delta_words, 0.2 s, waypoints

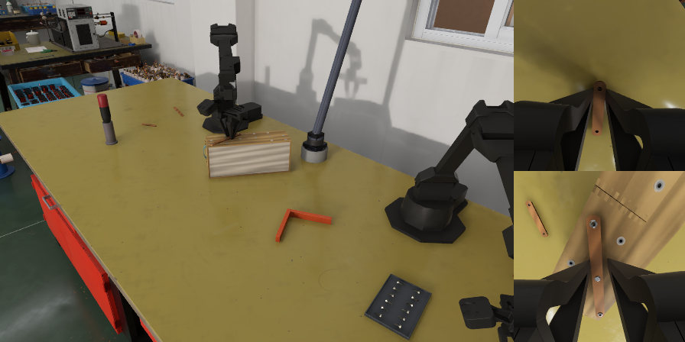R -88 527 1144, 1 100 -3, 71 -3 -71, 19. L 474 652 409, 1 100 -1, -23 0 -97, 12. Camera 664, 0 50 86, 100 -1 0

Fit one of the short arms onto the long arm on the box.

R open 9 L up 2 away 2 tipaway 0 close 4
